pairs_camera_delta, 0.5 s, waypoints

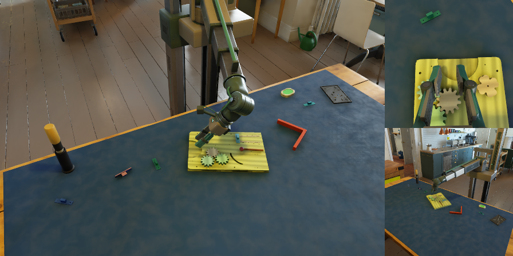R 29 49 1111, -60 58 55, 2 -68 74, 25. Base. Camera 872, 0 -74 -67

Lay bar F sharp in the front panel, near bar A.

position x=+1 y=+0 z=+0 rotation rx=+0.0 ry=+0.8 rz=+0.0 | base forward=+0 left=-129 turn_left=-0.1
